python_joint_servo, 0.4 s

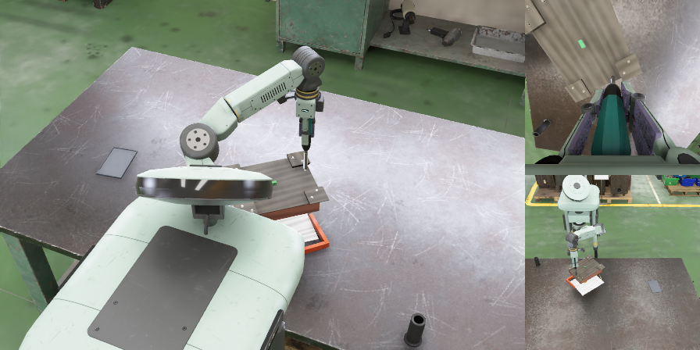R joints -45 119 80 76 62 106 -140, 760 7 324, -1 -2 -100, 98 22 -1, 27. Torso joints 616. Base. Camera -529 -409 1448, 67 29 -69, 39 -92 -1
arm.servo_j([-0.781, 2.082, 1.388, 1.323, 1.086, 1.846, -2.450])
arm.gripper.move(0.027)
torso.move(0.616)
base.move(0.000, 0.000, 0.000)

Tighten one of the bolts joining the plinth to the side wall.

arm.servo_j([-0.757, 2.105, 1.388, 1.287, 1.077, 1.873, -2.446])
arm.gripper.move(0.000)
